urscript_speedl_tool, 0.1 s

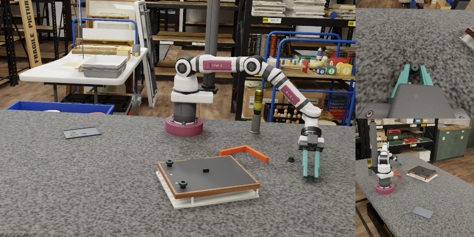R 472 583 1144, -16 65 -75, -98 1 22, 25. Camera 608, 1 33 94, 100 -4 0

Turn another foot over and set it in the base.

speedl(in_tool([0.011, 0.038, -0.089, 0.14, -0.48, 0.27]), a=5)
rq_move(191)
